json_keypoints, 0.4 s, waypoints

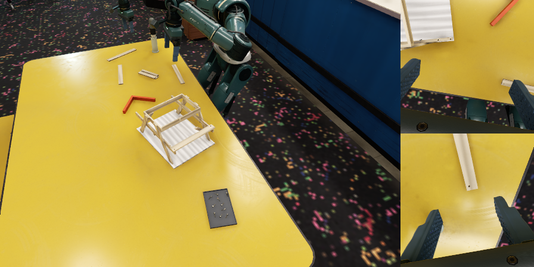R 475 -379 155, 0 0 -100, 41 -91 0, 65. L 388 306 313, 14 -5 -99, 0 -100 5, 110. Base. Camera 666 1367 885, -26 -66 -70, -93 37 0
{"right": {"points": [475.0, -379.6, 274.9, 457.8, -340.6, 155.1, 492.5, -417.6, 154.8]}, "left": {"points": [371.6, 311.7, 432.2, 388.1, 241.0, 316.7, 387.8, 370.6, 310.2]}, "base": [0.0, 0.0, 0.000]}

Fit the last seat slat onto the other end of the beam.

{"right": {"points": [474.3, -385.6, 233.7, 457.3, -346.5, 113.9, 491.9, -423.6, 113.6]}, "left": {"points": [371.6, 311.7, 432.2, 388.1, 241.1, 316.7, 387.8, 370.7, 310.2]}, "base": [0.0, 0.2, 0.000]}
